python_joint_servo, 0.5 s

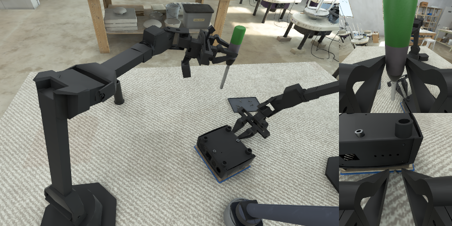R joints 39 24 118 80 52 -132, 286 -87 23, -27 77 -58, 94 33 0, 21. L joints 39 18 75 81 61 92, 374 -13 340, -17 -97 -17, -99 17 1, 32. Camera -121 261 625, 67 -13 -73, -14 -99 5
right.servo_j([0.676, 0.421, 2.059, 1.388, 0.903, -2.307])
right.gripper.move(0.021)
left.servo_j([0.686, 0.323, 1.308, 1.407, 1.057, 1.608])
left.gripper.move(0.032)

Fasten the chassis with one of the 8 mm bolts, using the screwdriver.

right.servo_j([0.698, 0.453, 2.044, 1.425, 0.889, -2.334])
right.gripper.move(0.019)
left.gripper.move(0.028)
